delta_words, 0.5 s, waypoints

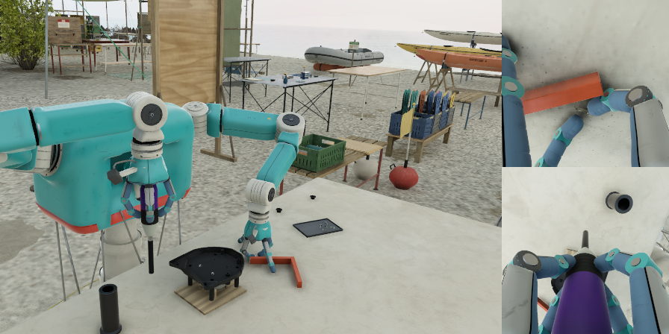R -192 383 811, 1 100 0, -26 0 96, 28, tips 0 -22 120, 20 0 119, 0 19 119, -21 0 120. L 47 673 1147, -1 100 0, -84 0 -54, 11, tips 0 12 111, 89 0 115, 0 -12 111, -95 0 110. Base. Camera 675, 1 32 95, 100 -5 0

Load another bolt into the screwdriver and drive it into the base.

R up 1 close 15t500526484i465495473m500470479r535495473 L left 1 down 5 tipaway 0 close 1t500500500i507500494m500500500r498500499 B500500500
